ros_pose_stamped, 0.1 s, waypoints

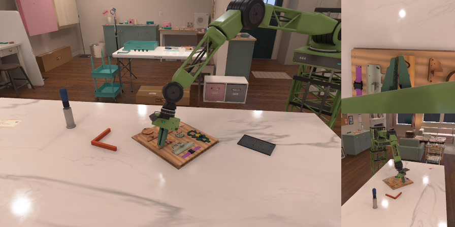R 1157 -234 27, 39 12 -91, 29 -96 0, 6. Base. Camera 1661 376 593, -60 -65 -45, -74 68 0
pose: {position: {x: 1.1575, y: -0.2342, z: 0.0272}, orientation: {x: -0.967, y: -0.144, z: -0.208, w: 0.030}}
gripper: {position: 0.0060}
base: {forward: 0.0000, left: 0.0000, turn_left: 0.000}

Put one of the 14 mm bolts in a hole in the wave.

pose: {position: {x: 1.1575, y: -0.2343, z: 0.0256}, orientation: {x: -0.968, y: -0.144, z: -0.204, w: 0.034}}
gripper: {position: 0.0000}
base: {forward: 0.0003, left: -0.0001, turn_left: 0.000}
